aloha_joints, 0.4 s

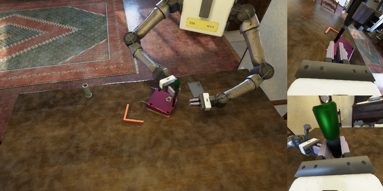R joints 58 34 -81 95 -61 -11 -55, 613 -18 251, 63 77 0, 77 -63 0, 29. L joints 43 36 -64 84 -28 25 -85, 591 84 165, 40 -91 -9, -87 -40 27, 11. Torso joints 614. Base. Camera 1345 86 1095, -59 -24 -77, -37 93 -1
[0.754, 0.635, -1.121, 1.460, -0.482, 0.435, -1.485, 0.11, 1.011, 0.593, -1.406, 1.657, -1.068, -0.201, -0.959, 0.31, 0.614, 0.000, 0.000, 0.000]

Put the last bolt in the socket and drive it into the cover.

[0.811, 0.652, -1.276, 1.624, -0.370, -0.038, -1.232, 0.11, 0.654, 0.481, -0.892, 1.566, -1.397, 0.151, -0.945, 0.19, 0.615, 0.000, 0.000, 0.000]
